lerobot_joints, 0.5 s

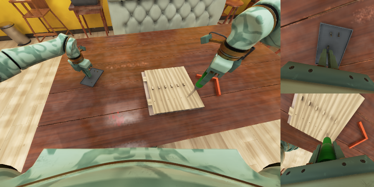R joints 102 64 -83 124 -126 118 -32, 429 -276 185, -1 0 -100, 79 -61 0, 37. L joints 91 45 -95 72 -120 89 -18, 590 342 27, 0 0 -100, -32 -95 0, 7. Torso joints 242. Base. Head 0 60. Camera 175 0 499, 50 0 -87, 0 -100 0
{"right_j1.pos": 102.2, "right_j2.pos": 63.7, "right_j3.pos": -83.4, "right_j4.pos": 123.5, "right_j5.pos": -126.1, "right_j6.pos": 117.8, "right_j7.pos": -32.2, "right_grip.pos": 34, "left_j1.pos": 91.0, "left_j2.pos": 45.4, "left_j3.pos": -95.4, "left_j4.pos": 72.0, "left_j5.pos": -119.6, "left_j6.pos": 89.4, "left_j7.pos": -17.5, "left_grip.pos": 7, "t1.pos": 242.5, "forward.pos": 0.0, "left.pos": 0.0, "turn_left.pos": 0.0, "pan.pos": 0.1, "tilt.pos": 59.9}

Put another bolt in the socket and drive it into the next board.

{"right_j1.pos": 100.2, "right_j2.pos": 64.0, "right_j3.pos": -83.8, "right_j4.pos": 123.6, "right_j5.pos": -126.9, "right_j6.pos": 115.6, "right_j7.pos": -31.5, "right_grip.pos": 18, "left_j1.pos": 89.5, "left_j2.pos": 44.4, "left_j3.pos": -95.2, "left_j4.pos": 70.1, "left_j5.pos": -119.4, "left_j6.pos": 88.0, "left_j7.pos": -17.2, "left_grip.pos": 8, "t1.pos": 242.6, "forward.pos": 0.0, "left.pos": 0.2, "turn_left.pos": 0.0, "pan.pos": 0.0, "tilt.pos": 59.9}
